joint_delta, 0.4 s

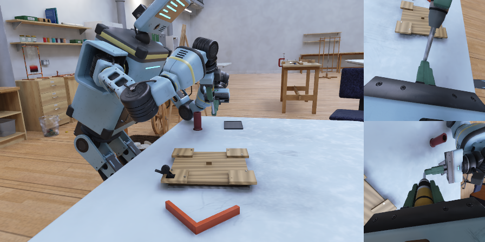R joints 95 42 -46 111 -83 93 -116, 475 -133 220, -2 53 -85, 0 85 53, 30. L joints 63 0 -27 106 57 -96 145, 472 -58 126, 0 -76 -65, -100 0 0, 0. Torso joints 364. Base. Camera 694 -1209 385, -30 92 -24, 95 30 -4

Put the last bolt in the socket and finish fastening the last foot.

R500503505503505497499471 L501498499501500503501511 B500500500
